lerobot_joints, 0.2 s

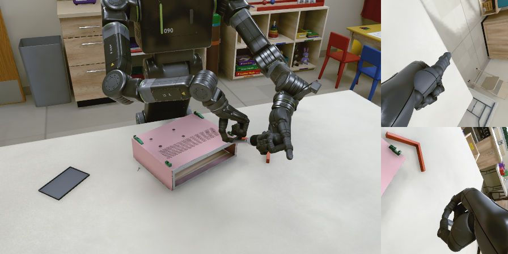R joints 51 10 -51 78 59 -73 -56, 518 40 188, 31 -4 -95, -12 99 -8, 0, tips 18 40 106, 19 52 108, 6 45 63, -10 43 56, -22 41 51. L joints 58 12 -38 54 68 -49 100, 702 14 303, 28 -96 -5, -55 -21 81, 0, tips 65 -95 80, 22 -37 73, 5 -31 64, -11 -30 65, -29 -45 76. Torso joints 393. Base. Camera 1318 -379 792, -81 28 -52, 32 95 0
{"right_j1.pos": 51.4, "right_j2.pos": 9.6, "right_j3.pos": -51.0, "right_j4.pos": 77.6, "right_j5.pos": 59.2, "right_j6.pos": -72.6, "right_j7.pos": -56.1, "right_grip.pos": 0, "right_thumb_x.pos": 18.3, "right_thumb_y.pos": 39.9, "right_thumb_z.pos": 106.3, "right_index_x.pos": 19.5, "right_index_y.pos": 52.4, "right_index_z.pos": 108.0, "right_middle_x.pos": 6.3, "right_middle_y.pos": 45.1, "right_middle_z.pos": 62.5, "right_ring_x.pos": -10.2, "right_ring_y.pos": 43.2, "right_ring_z.pos": 55.8, "right_little_x.pos": -21.6, "right_little_y.pos": 41.4, "right_little_z.pos": 50.6, "left_j1.pos": 57.6, "left_j2.pos": 11.6, "left_j3.pos": -38.0, "left_j4.pos": 53.9, "left_j5.pos": 68.5, "left_j6.pos": -49.2, "left_j7.pos": 99.7, "left_grip.pos": 0, "left_thumb_x.pos": 64.5, "left_thumb_y.pos": -95.4, "left_thumb_z.pos": 79.7, "left_index_x.pos": 21.8, "left_index_y.pos": -37.3, "left_index_z.pos": 72.8, "left_middle_x.pos": 4.9, "left_middle_y.pos": -30.5, "left_middle_z.pos": 64.2, "left_ring_x.pos": -11.3, "left_ring_y.pos": -30.3, "left_ring_z.pos": 65.0, "left_little_x.pos": -28.6, "left_little_y.pos": -45.0, "left_little_z.pos": 76.3, "t1.pos": 392.5, "forward.pos": 0.0, "left.pos": 0.0, "turn_left.pos": 0.0}

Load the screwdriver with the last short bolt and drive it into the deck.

{"right_j1.pos": 51.7, "right_j2.pos": 9.4, "right_j3.pos": -51.0, "right_j4.pos": 77.8, "right_j5.pos": 59.3, "right_j6.pos": -73.0, "right_j7.pos": -55.6, "right_grip.pos": 0, "right_thumb_x.pos": 18.0, "right_thumb_y.pos": 44.5, "right_thumb_z.pos": 103.8, "right_index_x.pos": 20.1, "right_index_y.pos": 48.4, "right_index_z.pos": 105.5, "right_middle_x.pos": 6.4, "right_middle_y.pos": 44.4, "right_middle_z.pos": 63.1, "right_ring_x.pos": -10.7, "right_ring_y.pos": 42.8, "right_ring_z.pos": 56.3, "right_little_x.pos": -21.2, "right_little_y.pos": 41.2, "right_little_z.pos": 51.0, "left_j1.pos": 57.7, "left_j2.pos": 11.7, "left_j3.pos": -38.2, "left_j4.pos": 54.1, "left_j5.pos": 68.1, "left_j6.pos": -49.6, "left_j7.pos": 100.6, "left_grip.pos": 0, "left_thumb_x.pos": 64.1, "left_thumb_y.pos": -95.7, "left_thumb_z.pos": 79.6, "left_index_x.pos": 21.8, "left_index_y.pos": -38.8, "left_index_z.pos": 69.3, "left_middle_x.pos": 4.9, "left_middle_y.pos": -33.7, "left_middle_z.pos": 59.5, "left_ring_x.pos": -11.5, "left_ring_y.pos": -31.7, "left_ring_z.pos": 62.1, "left_little_x.pos": -28.6, "left_little_y.pos": -44.7, "left_little_z.pos": 74.6, "t1.pos": 392.6, "forward.pos": 0.0, "left.pos": 0.0, "turn_left.pos": 0.0}
